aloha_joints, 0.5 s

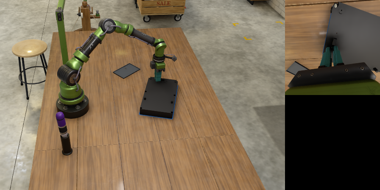R joints -38 48 -32 79 -133 -71 13, 485 156 815, 0 0 -100, 13 -99 0, 12. Camera 143 -1389 1902, 13 78 -61, 99 -14 3
[-0.661, 0.843, -0.563, 1.382, -2.324, -1.240, 0.226, 0.13]

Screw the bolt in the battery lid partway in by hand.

[-0.613, 0.826, -0.497, 1.379, -2.389, -1.223, -0.197, 0.13]
